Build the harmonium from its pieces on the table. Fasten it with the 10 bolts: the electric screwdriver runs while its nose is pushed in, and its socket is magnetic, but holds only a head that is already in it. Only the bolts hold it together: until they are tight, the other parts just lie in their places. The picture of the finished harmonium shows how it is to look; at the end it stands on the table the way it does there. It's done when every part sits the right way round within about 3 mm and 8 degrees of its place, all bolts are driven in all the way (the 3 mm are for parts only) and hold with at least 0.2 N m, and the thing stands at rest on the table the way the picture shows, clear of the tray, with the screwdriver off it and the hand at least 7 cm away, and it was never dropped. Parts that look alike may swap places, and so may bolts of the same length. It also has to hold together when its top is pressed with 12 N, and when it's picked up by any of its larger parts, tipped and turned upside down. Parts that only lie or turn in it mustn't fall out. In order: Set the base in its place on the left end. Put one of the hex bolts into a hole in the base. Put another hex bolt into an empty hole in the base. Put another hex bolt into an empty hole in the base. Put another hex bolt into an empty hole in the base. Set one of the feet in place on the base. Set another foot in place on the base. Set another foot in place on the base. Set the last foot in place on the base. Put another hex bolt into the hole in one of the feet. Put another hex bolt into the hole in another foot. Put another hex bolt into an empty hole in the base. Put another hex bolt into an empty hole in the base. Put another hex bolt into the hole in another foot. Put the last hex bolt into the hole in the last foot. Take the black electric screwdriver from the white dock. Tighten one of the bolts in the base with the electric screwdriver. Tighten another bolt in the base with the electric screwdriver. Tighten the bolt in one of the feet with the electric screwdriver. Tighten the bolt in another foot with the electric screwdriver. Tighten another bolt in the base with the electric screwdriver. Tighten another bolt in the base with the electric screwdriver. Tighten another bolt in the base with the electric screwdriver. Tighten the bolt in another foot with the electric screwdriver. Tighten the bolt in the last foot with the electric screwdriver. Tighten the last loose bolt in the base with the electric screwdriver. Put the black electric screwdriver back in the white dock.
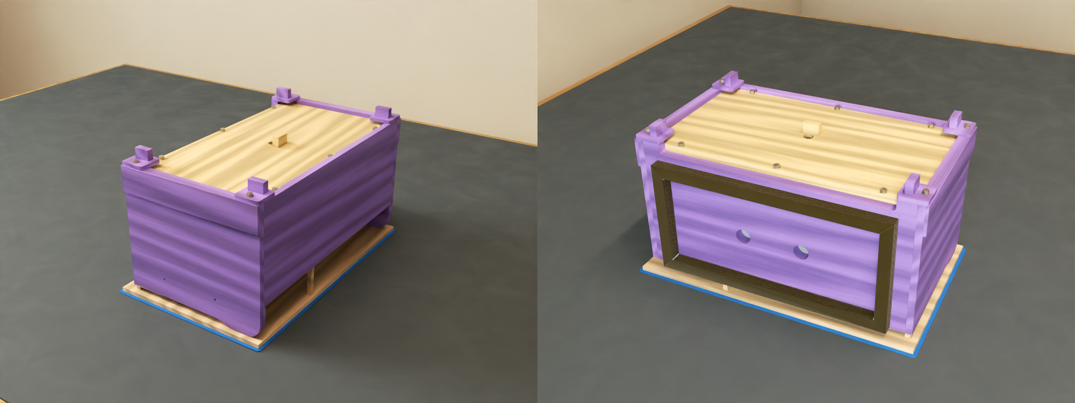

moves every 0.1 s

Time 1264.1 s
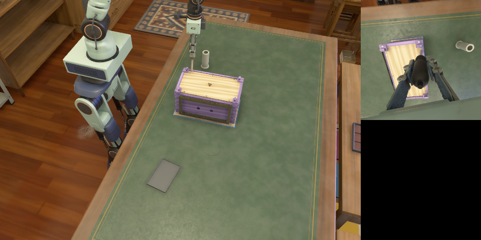C550 R511736556498600500510500599030e445612544

hold
hold
hold
hold
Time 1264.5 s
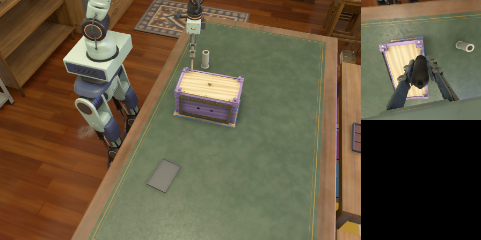C550 R511736556498600500510500599030e445612544

R500504501
hold
hold
R500504500
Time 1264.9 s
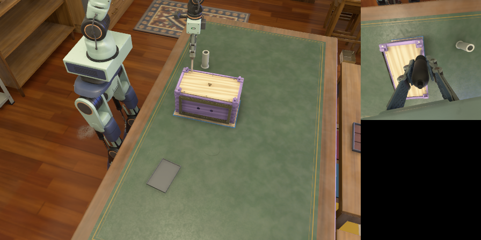C550 R511736556498600499510501599030e446612544

hold
hold
hold
hold
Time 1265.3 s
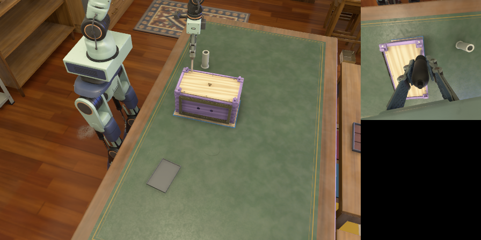C550 R511736556498600500510501600030e446612544

hold
hold
hold
hold
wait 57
